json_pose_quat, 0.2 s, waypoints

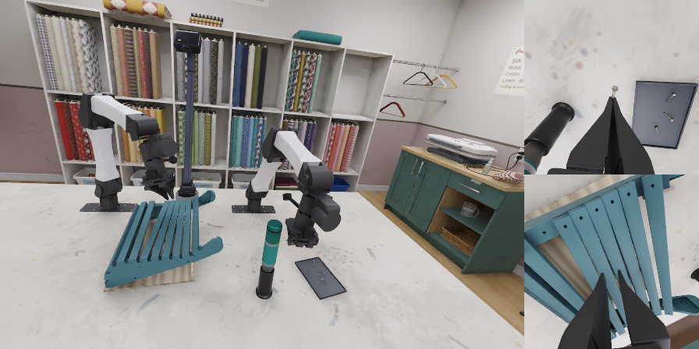R 224 -28 145, 19 27 -95, 6 96 28, 16. L 407 365 90, -1 -13 -99, -2 99 -13, 1. Camera 990 135 556, -91 18 -37, 15 98 11
{"right": {"position": [0.224, -0.028, 0.145], "rotation": [0.089, 0.041, 0.985, 0.139], "gripper": 0.016}, "left": {"position": [0.407, 0.365, 0.090], "rotation": [0.007, 0.007, -0.998, 0.063], "gripper": 0.001}}

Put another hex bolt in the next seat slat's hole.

{"right": {"position": [0.238, -0.004, 0.154], "rotation": [0.118, 0.082, 0.974, 0.177]}, "left": {"position": [0.387, 0.329, 0.104], "rotation": [0.027, 0.061, -0.993, 0.100], "gripper": 0.000}}
